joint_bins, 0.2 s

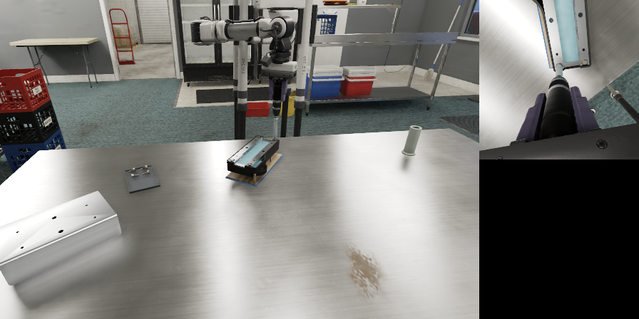R joints 77 92 -83 126 95 -95 -100, 618 -96 233, 0 -1 -100, -52 -86 0, 31. Torso joints 690. Base. Camera 1597 -342 520, -88 10 -47, 12 99 -1

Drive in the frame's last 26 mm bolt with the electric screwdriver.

128 128 127 128 127 128 128 0 128 128 128 128
